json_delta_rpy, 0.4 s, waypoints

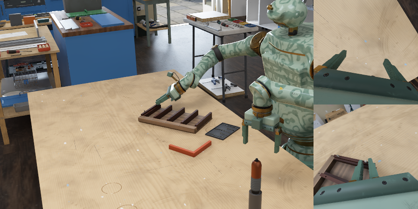R 595 -437 814, 76 -35 -55, -42 -91 0, 16. L 472 330 902, 0 0 -100, -50 86 0, 110. Base. Camera 1199 1435 1598, -28 -88 -38, -94 32 -6

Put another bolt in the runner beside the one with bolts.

{"right": {"position": {"x": -0.8, "y": 0.4, "z": 4.5}, "grip": 0.15}, "left": {"position": {"x": 0.0, "y": 0.1, "z": -0.1}, "rotation": {"roll": -0.1, "pitch": 0.0, "yaw": 0.0}}, "base": {"forward": 0.0, "left": -0.2, "turn_left": 0.0}}
